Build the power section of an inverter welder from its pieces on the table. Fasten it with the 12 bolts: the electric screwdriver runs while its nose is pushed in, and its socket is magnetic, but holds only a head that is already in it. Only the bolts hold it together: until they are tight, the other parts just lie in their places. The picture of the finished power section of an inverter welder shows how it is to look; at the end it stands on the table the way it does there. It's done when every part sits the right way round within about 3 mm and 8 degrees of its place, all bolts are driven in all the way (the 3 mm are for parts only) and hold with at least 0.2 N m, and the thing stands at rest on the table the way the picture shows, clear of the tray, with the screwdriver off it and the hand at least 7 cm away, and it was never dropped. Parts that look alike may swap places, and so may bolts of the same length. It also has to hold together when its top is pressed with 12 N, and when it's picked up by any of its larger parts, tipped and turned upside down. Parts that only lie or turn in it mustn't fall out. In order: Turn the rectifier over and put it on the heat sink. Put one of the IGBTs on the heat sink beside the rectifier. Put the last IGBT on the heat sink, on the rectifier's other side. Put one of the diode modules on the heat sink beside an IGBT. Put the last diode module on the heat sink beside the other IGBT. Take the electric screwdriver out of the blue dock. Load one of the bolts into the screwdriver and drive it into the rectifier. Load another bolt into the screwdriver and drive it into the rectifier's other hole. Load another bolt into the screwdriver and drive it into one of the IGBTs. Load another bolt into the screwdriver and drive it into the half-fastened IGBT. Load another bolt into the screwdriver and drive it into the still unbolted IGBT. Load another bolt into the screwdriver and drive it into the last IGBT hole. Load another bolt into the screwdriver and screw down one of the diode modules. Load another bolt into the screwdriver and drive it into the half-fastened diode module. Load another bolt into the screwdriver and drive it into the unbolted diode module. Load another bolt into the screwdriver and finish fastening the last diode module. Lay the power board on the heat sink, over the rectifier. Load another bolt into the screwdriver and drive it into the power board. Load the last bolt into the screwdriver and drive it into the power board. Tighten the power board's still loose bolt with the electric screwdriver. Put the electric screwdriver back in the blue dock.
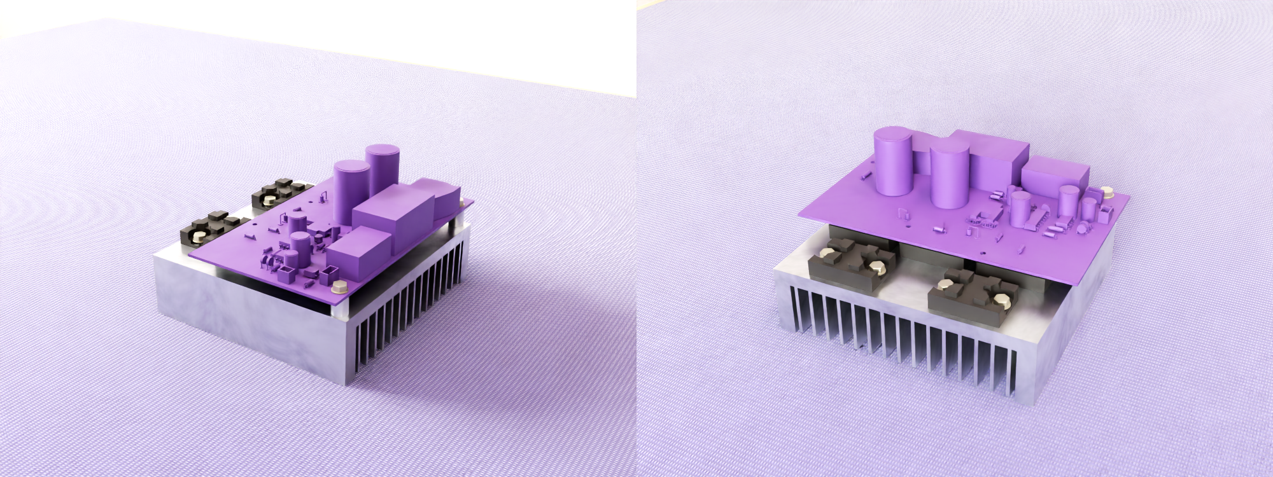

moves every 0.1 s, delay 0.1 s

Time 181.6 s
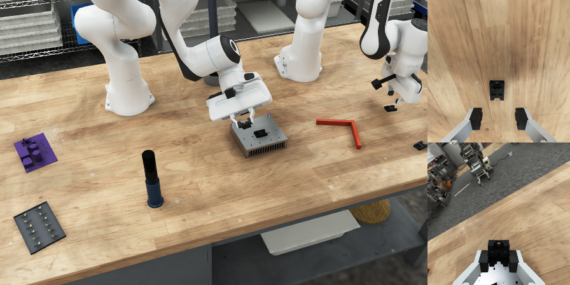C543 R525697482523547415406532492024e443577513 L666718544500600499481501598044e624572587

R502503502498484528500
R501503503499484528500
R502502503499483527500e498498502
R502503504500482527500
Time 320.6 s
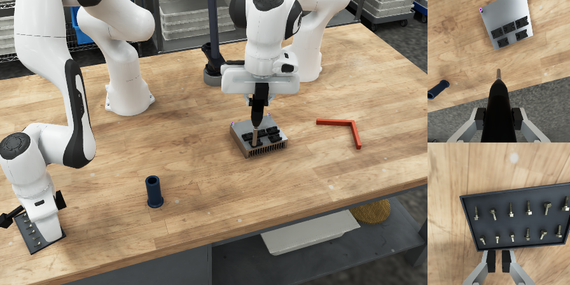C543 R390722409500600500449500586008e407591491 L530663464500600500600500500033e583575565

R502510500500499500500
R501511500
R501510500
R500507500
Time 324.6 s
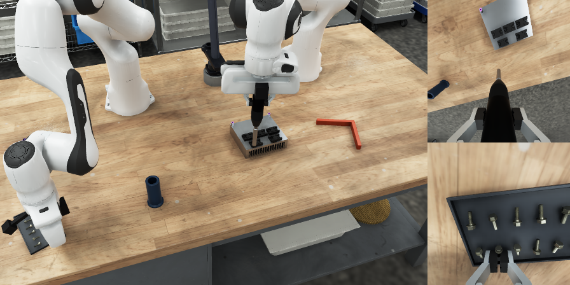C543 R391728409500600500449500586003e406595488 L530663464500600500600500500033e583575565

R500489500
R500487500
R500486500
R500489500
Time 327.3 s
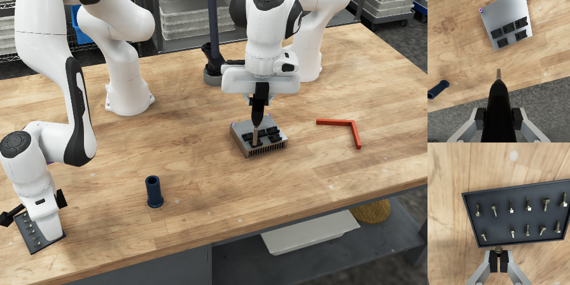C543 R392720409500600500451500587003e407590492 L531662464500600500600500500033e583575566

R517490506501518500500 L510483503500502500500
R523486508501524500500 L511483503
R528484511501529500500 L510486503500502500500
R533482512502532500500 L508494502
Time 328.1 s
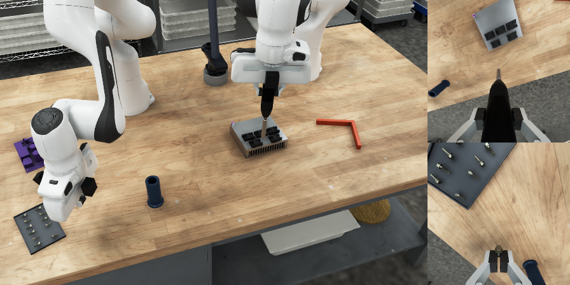C543 R416707418503600504534496594003e422578504 L537657466500600500600500496033e584572571

R539485514506532499500
R540485514507532499500
R542485514508532499500
R544486514509531499500
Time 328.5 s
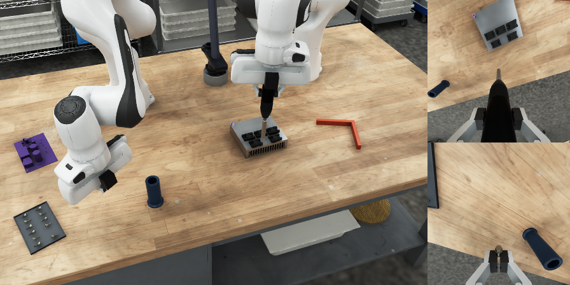C543 R433700424507599511574488566003e426575510 L536657466500600500600500496033e584572571

R544487515510531499500
R545488517512530499500
R547489517514529499500
R549491518515527499500
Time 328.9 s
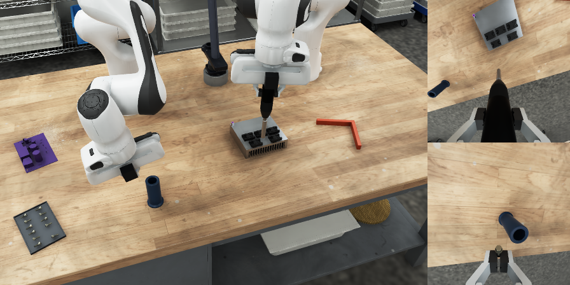C543 R449696430514597520593480530003e429573513 L536657466500600500600500496033e584572571

R550493518516526499500
R550494519517524499500
R549495519519522498500
R549497520520519498500
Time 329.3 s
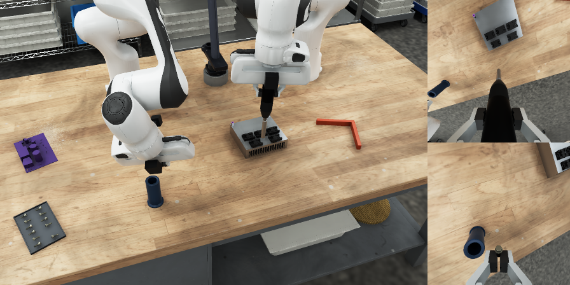C543 R472693439527589537596478484003e434574513 L536657466500600500600500496033e584572571

R549500519521517497500
R550502519522515497500e516513484
R548504517522513496500
R549505517522510495500
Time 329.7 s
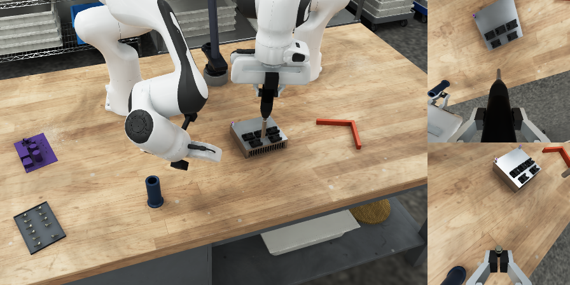C543 R492693447539574554589485457003e440579507 L536657466500600500600500496033e584572571

R548507517523509493500
R549508519524507492500
R548510519524506491500
R548511518524504489500
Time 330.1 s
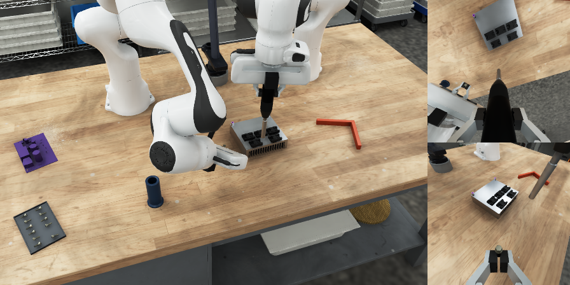C543 R513696455552549570582494443003e445589497 L536657466500600500600500496033e584572571

R546512517523503488500
R542512516520502488500
R538511516517502489500
R529509513512502492500
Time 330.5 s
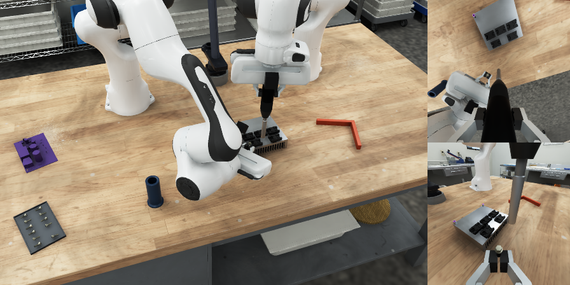C543 R531700463558519579580499441003e450603487 L536657466500600500600500496033e584572571

R521507510508501494500
R513503506504501496500
R506503504
R502500502
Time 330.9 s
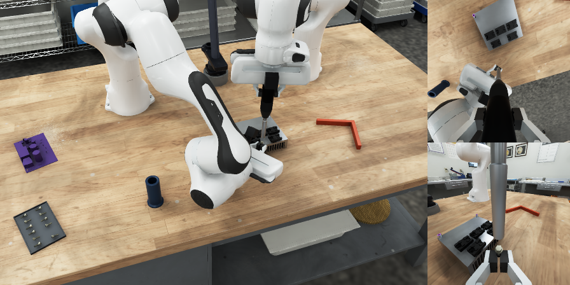C543 R537702466560510579580500440003e452608485 L536657466500600500600500496033e584572571

R501500501
hold
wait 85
L500501500
L501503500
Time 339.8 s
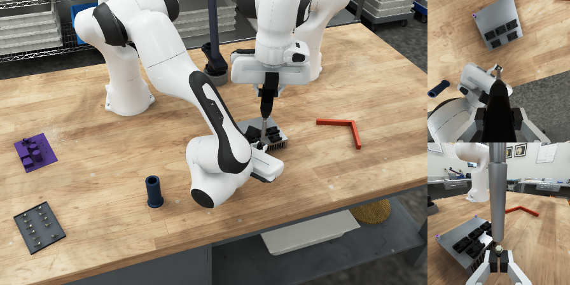C543 R537702466560510579580500439003e452608485 L536657466500600500600500496033e584572571

L502506499
L502507499
L501507500
L500505500
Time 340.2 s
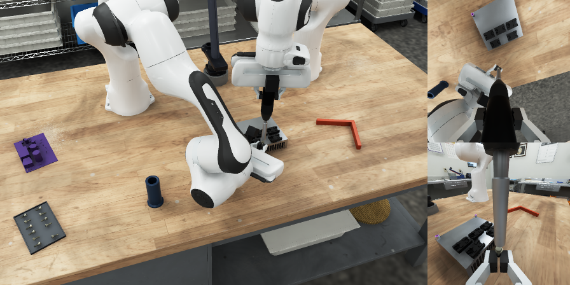C543 R537702466560510579580500439003e452608485 L537660466500600500600500496033e584572570

L500504500
L500504500
L500505500
L500506500
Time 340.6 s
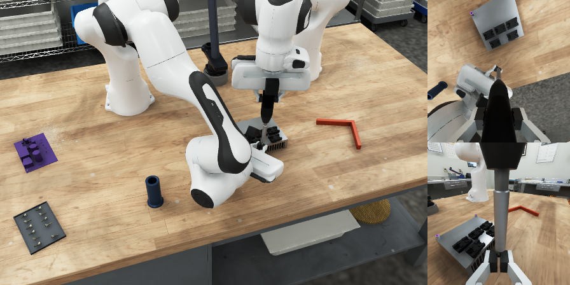C543 R537702466560510579580500439003e452608485 L537661465499600500600500496033e584573569

L500507501
L500508501
L501507501
hold
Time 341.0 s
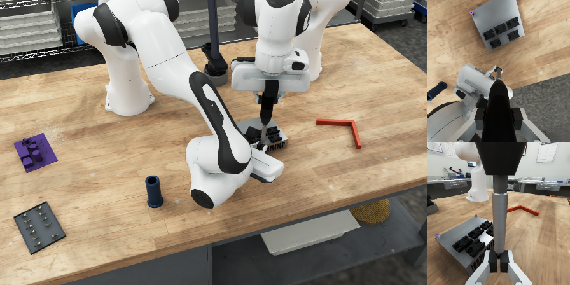C543 R537702466560510579580500439003e452608485 L537663465499600500600501496033e584573569

L501504500
hold
L501503500
L501502500
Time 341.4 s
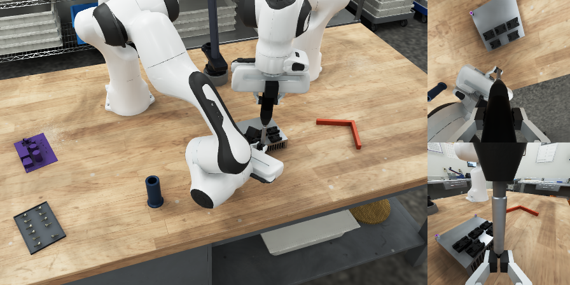C543 R537702466561510579579500439004e452608485 L537663466499600500600501496033e584573569

R500498500 L500500500
L500499500
hold
hold
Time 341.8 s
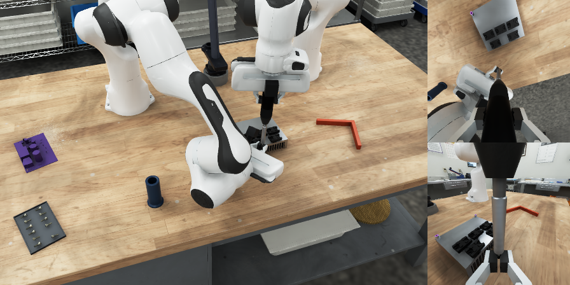C543 R537702466560510579579500439003e452608485 L537662466499600500600501496033e584573569

hold
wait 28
R500499500500500500513
hold
hold
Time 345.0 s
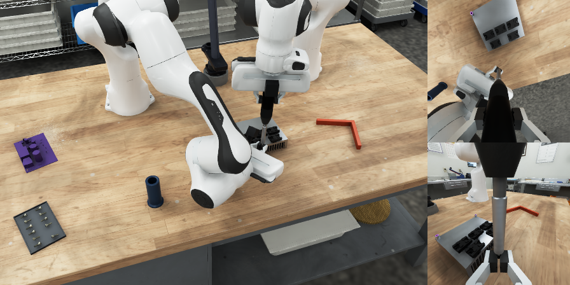C543 R537702466560510579580500439003e452608485 L537662466499600500600501496033e584573569

hold
L499500501
R499499498 L499499500
R497499496 L499497500
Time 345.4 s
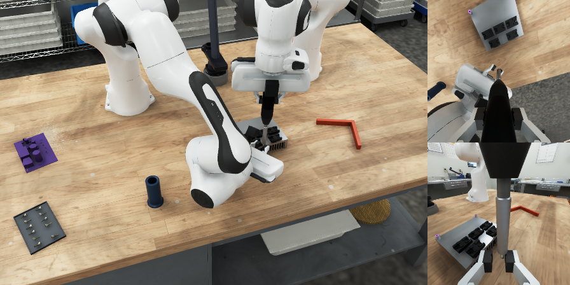C543 R537702466560510579580500439016e452608485 L537662465500600499600500496033e584573569

R493500493499500500500 L500495501
R490501489498499499500 L501491502
R486501484494499497500 L502491507
R482501480490499495503 L503494513
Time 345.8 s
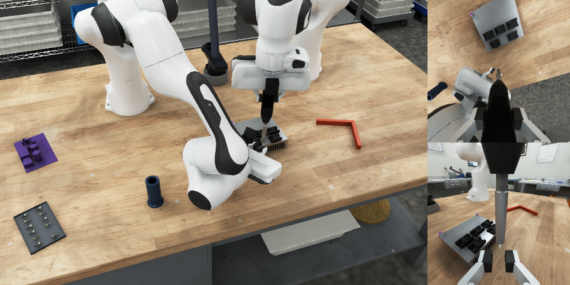C543 R535702463560511579580498440016e451609484 L537661466500600500600500496033e584572570

R479501476485498493500 L503499522
R475503473480496491497 L504505530
R470504470476495489497 L506509538
R466506469474494488500 L509513543501500499500
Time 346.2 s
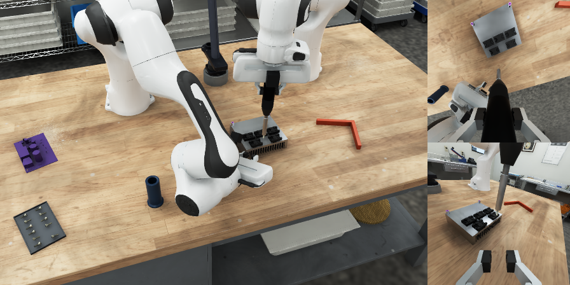C543 R525703452559523578581474447014e447607484 L539661476499600499600501496033e584568581

R463506469473492488497 L509514542
R461507470473491488497 L507515538
R461505470473490489500 L505516529
R459506471474489490500 L504516521
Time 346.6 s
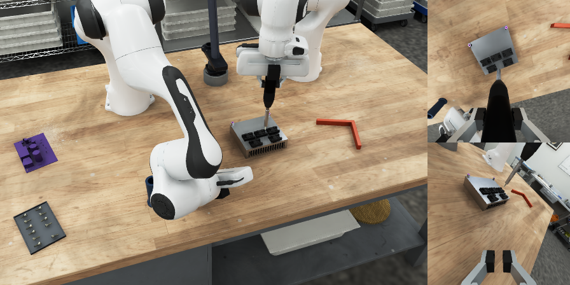C543 R509705439556542571577442473010e441604483 L542668493500600500600500496033e584565593

R459504471474488490497 L503516512
R458503473475487491500e491492503 L501513506
R457504474475486492500 L500511502
R456504475476485493500 L500507500
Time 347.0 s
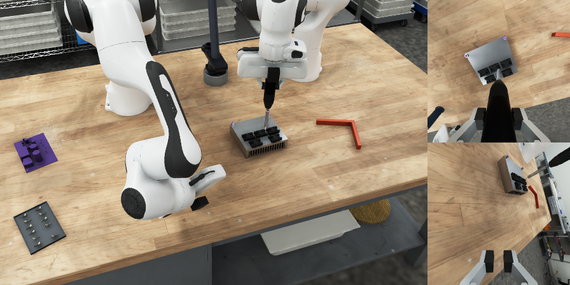C543 R492707427551559562569428511009e437601484 L543674498500600500600500496033e584565592

R455505476477485493500 L500504500
R455504479478484494500 L500501500
R454504480478483495500 L500500500
R453503482478482496500
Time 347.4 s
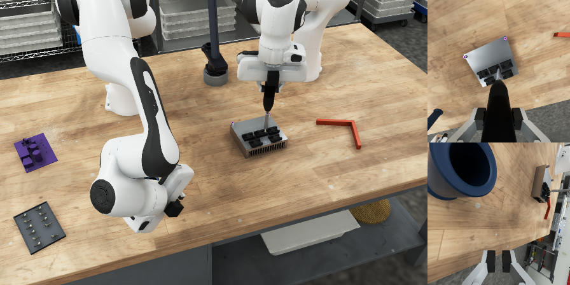C543 R473709417545573551554432550009e431598485 L543676498500600500600500496033e584565591

R452504484479482496500
R451503486479481497500
R451505488480480498500
R452503489480479499500
